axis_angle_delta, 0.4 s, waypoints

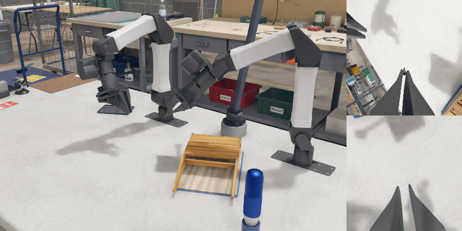R 327 -241 143, 11 45 -89, 95 22 23, 14. L 267 -99 150, 50 -53 -69, -22 69 -69, 6. Camera 1151 657 618, -71 -59 -38, -64 77 -2

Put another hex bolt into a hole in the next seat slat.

right position: -0.4 -12.9 -3.4; rotation: -0.32 0.13 -0.94 24.6
left position: -0.5 3.5 -2.3; rotation: 0.52 0.77 0.37 26.0; gripper: 0.2
